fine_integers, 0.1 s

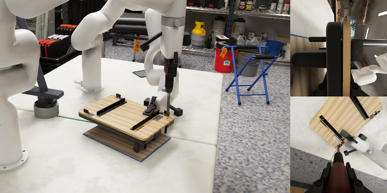R 516 -39 289, 2 8 -100, -44 90 7, 34. L 448 -21 83, -14 -99 -2, 0 -2 100, 24. Camera 670 -1010 610, -22 89 -40, 96 26 5
51628,-3856,28903,-6980,30238,1213,3363,44757,-2136,8335,15839,-1112,-1054,2403

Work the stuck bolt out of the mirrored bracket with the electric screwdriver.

51773,-4130,28823,-6901,30383,1418,76,44433,-2207,7671,16215,-1103,-997,27
